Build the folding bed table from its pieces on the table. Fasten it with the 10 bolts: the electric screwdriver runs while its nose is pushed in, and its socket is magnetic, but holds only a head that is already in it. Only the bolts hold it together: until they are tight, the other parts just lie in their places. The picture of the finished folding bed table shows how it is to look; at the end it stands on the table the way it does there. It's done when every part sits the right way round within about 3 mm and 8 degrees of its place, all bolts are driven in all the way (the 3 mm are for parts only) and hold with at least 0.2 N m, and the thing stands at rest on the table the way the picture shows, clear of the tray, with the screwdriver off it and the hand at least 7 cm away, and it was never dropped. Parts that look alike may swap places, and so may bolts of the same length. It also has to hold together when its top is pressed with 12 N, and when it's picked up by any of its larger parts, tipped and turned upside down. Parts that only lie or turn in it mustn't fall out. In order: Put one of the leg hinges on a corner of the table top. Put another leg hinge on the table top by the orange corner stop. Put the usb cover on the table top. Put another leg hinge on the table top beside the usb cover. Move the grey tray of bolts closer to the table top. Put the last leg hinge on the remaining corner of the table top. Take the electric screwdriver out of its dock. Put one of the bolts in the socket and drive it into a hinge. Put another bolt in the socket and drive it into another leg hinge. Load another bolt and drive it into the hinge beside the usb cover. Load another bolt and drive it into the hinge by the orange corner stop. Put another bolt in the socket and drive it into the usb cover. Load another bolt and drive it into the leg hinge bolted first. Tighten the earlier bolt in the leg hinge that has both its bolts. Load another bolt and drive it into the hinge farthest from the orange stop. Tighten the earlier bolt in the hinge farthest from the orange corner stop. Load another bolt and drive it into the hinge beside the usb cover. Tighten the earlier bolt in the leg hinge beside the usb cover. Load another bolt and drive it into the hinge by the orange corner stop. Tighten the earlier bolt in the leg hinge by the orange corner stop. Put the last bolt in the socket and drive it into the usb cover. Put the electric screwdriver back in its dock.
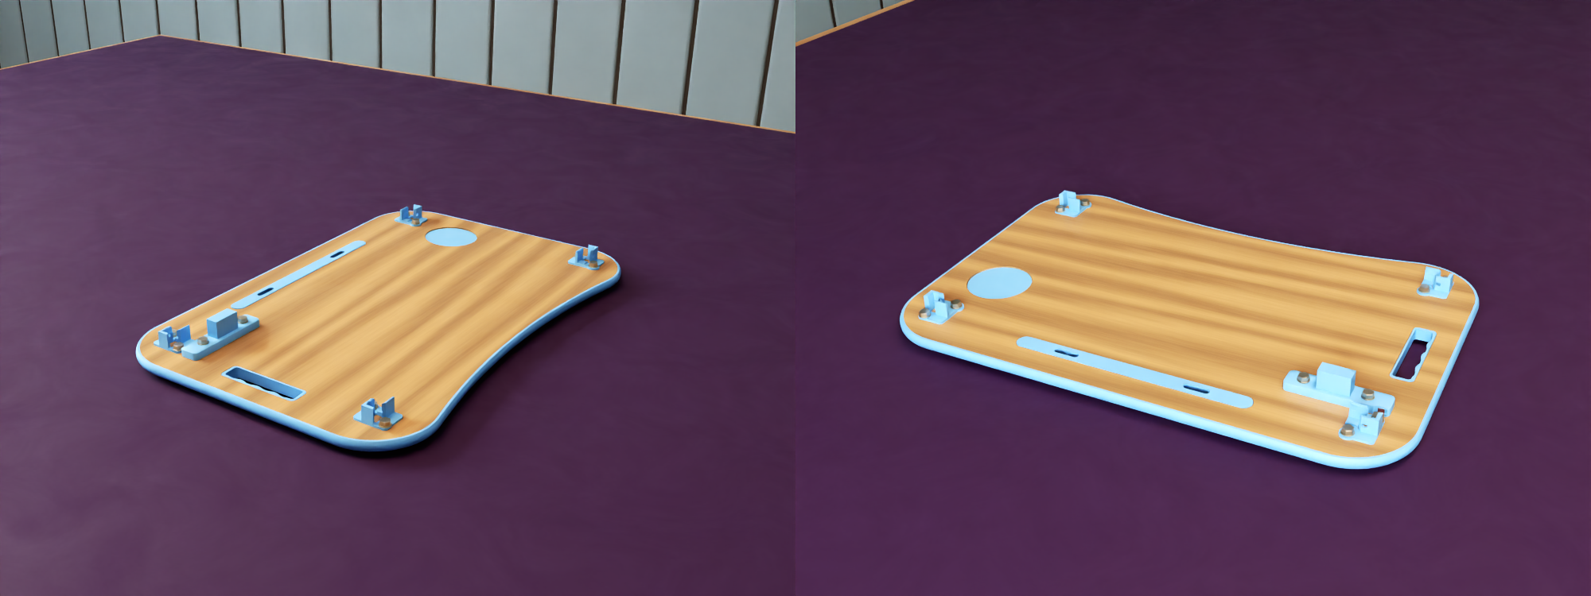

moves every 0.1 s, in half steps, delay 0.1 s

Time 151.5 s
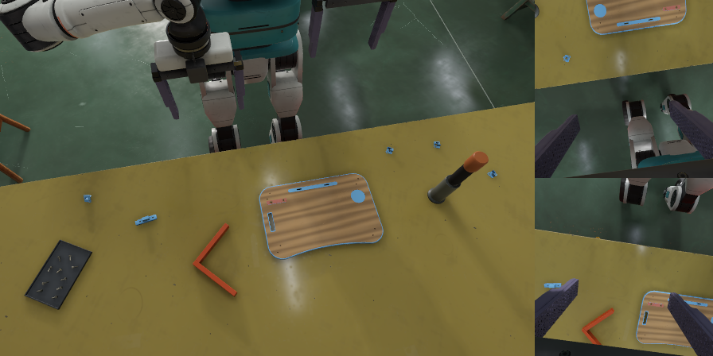C564 R473646361500600500598500520128e402603375 L546638398500600498402500481128e611586433

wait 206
E506500
E527500
E557500
E582500
E591500
E577501
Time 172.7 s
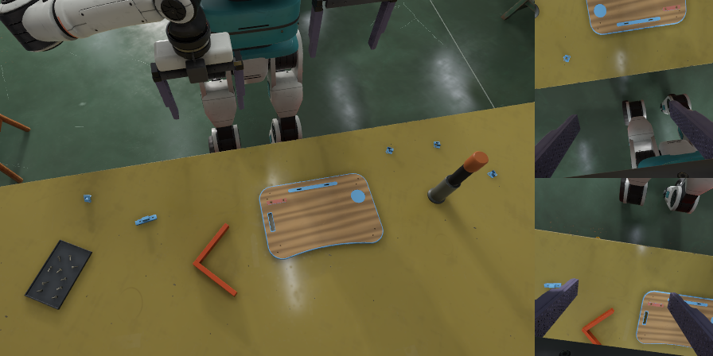C564 R473646361500600501598500520128e402603375 L546638398500600498402500481128e611586433

E548501
hold
hold
hold
hold
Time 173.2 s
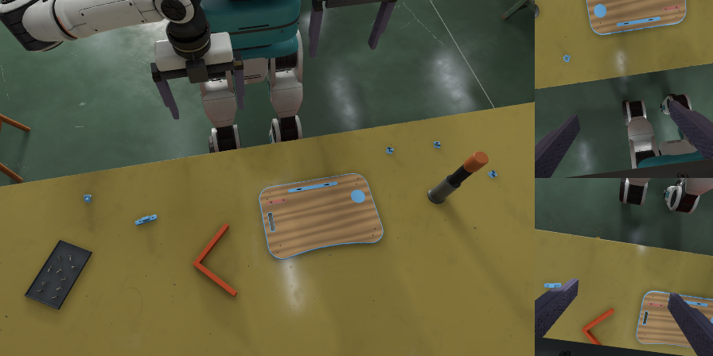C564 R473646361500600500598500520128e402603375 L546638398500600498402500481128e611586433

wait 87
R500504500 L500504500
R500516500 L500516500e500516500
R500532500e500532500 L500532500e500532500
R500544500e500546500 L500544500e500546500
R500550500e500552500 L500550500e500554500
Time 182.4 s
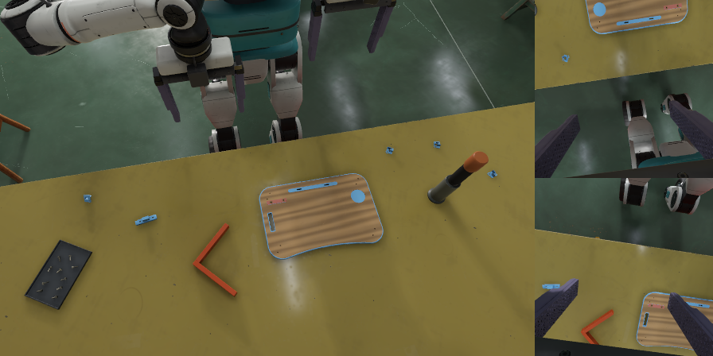C564 R473650362500600500598500520128e402606375 L546642398500600498402500481128e611589433

R500554500e500556500 L500554500e499556502
R500550500e500552500 L501550498e498552503
R500540500 L500540500e498542503
R500526500 L500526500
hold
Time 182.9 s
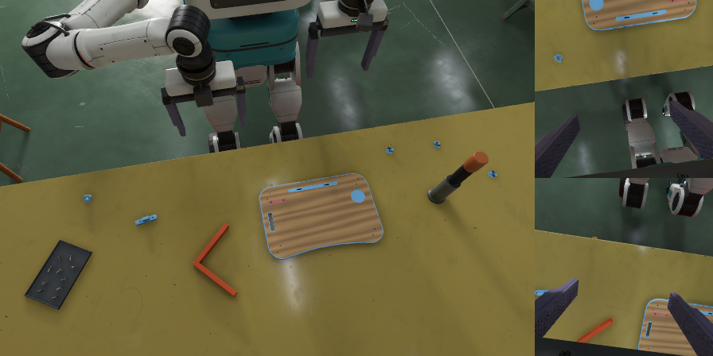C564 R473664361500600501598500520128e402620375 L546656398500600498402500481128e611603432

hold
hold
hold
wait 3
B501500501
R504500501 L503500502500498500500 B506500509
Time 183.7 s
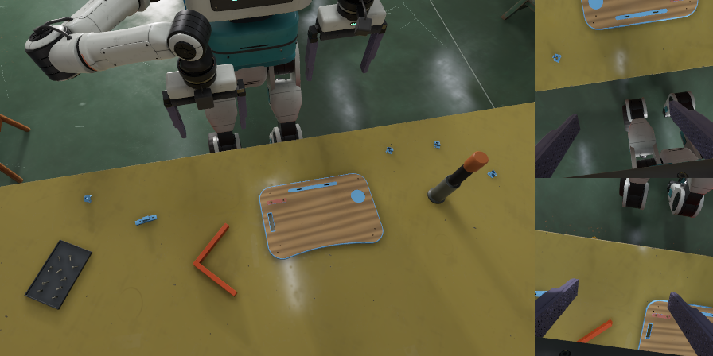C564 R473665361500600500598500520128e402621375 L546657398500600498402500481128e611604432

R518500498500496500500 L512500511500496500500 B517500526
R538502494500490500500 L524502519500490500500 B528501543
R549502493502486501500 L530502524500488500500 B535502553
R541502499500488500500 L524502524502490501500 B536502554
R520500501 B530501545
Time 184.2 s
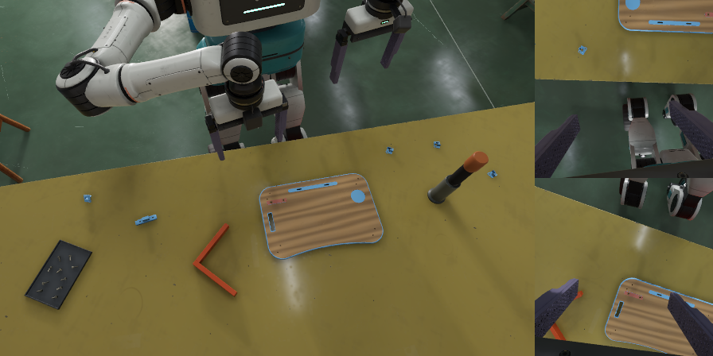C564 R499665348500600501592500540128e423621354 L563657399501600498408500461128e620605442

R492500500500502500500 L496500496500502500500 B519500529
R466498498500510500500 L483498480500508500500
R453498498499512499500 L475498472501512499500
R458498497499510499500 L478498474500510497500
R476500496500506500500 L489500483499506499500
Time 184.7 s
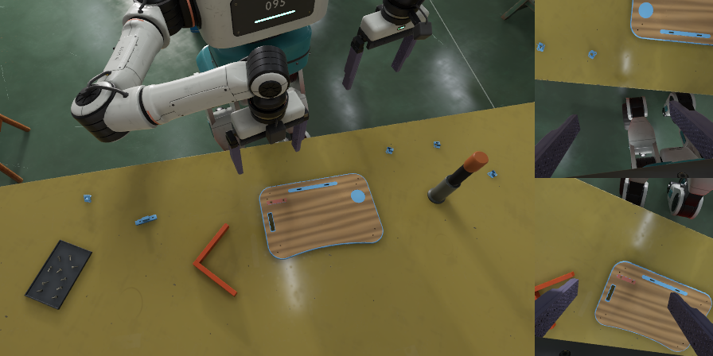C564 R503665343500600500591500542128e433621340 L566657394501600499409500459128e623605443

R493502499
hold
R499500501 L499500499
L499500499
hold
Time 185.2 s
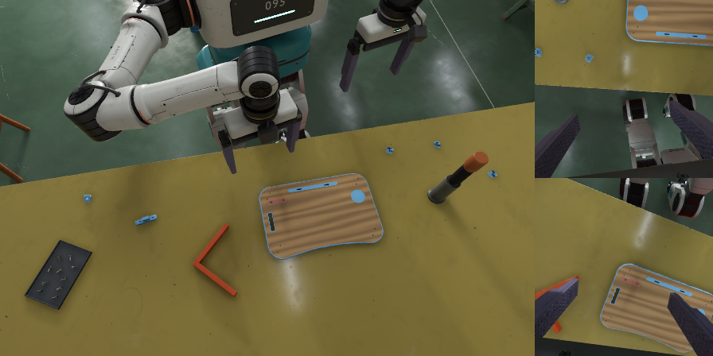C564 R501665343500600501592500540128e429621340 L566657393501600498408500461128e622604440

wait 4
E491500
E468503
E436506
E410509
E401510
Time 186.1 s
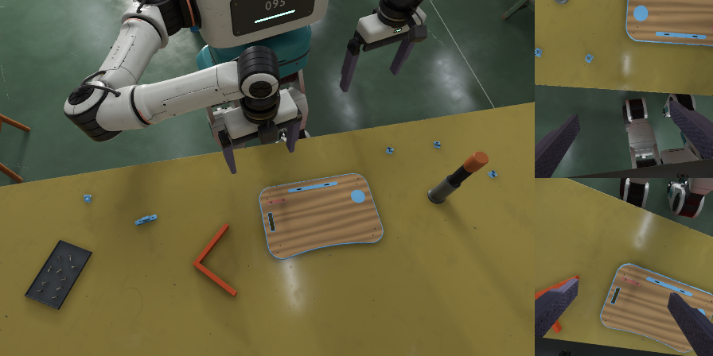C564 R501665342500600500592500540128e429621340 L566657393501600498408500461128e622604440

E415509
E445505
hold
hold
hold
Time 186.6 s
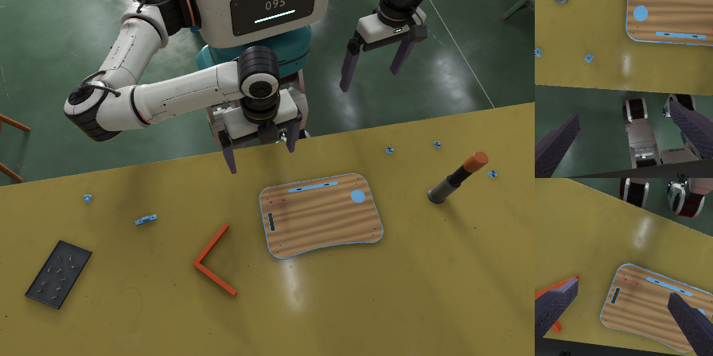C564 R501665342500600500592500540128e429621340 L566657393501600498408500461128e622604440

hold
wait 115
L501500498
L499502496498502501500
L497504489495502503500
L495506480493504504500
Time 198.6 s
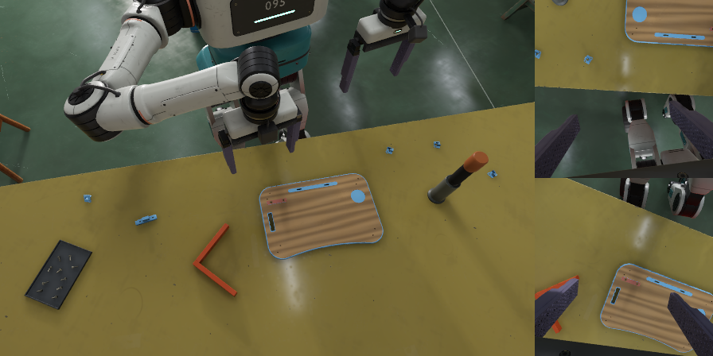C564 R501665342500600500592500540128e429621340 L566657392500600497408499461128e622604440

L495508472488506505500e502502507
L494510463484508506500
L493510457479510507500e506504514
L493510450477512508500
L493506442473514509500e507506519
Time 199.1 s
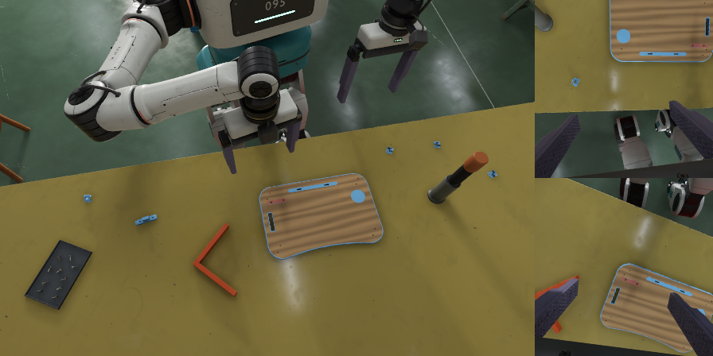C564 R501665342500600500592500540128e429621340 L564659383494598483406489469128e623606442

L495504436469516508500
L494500432464520504500e509510521
L495496428460522503500e510508524
L495486426456524502500e510510525
L497480427454528500500e511514528
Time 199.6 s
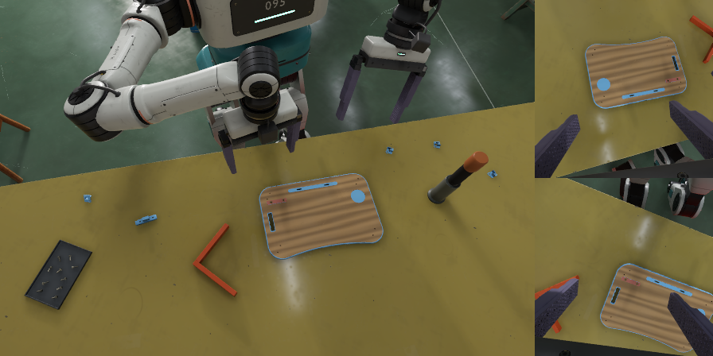C564 R501665342500600500592500540128e429621340 L562659364483588455403477493128e625608446

L496476431451530497500e509516529
L495468434446532493500
L493458442441534488500e510518532
L493452450438536483500
L495448457436538476500e507518533
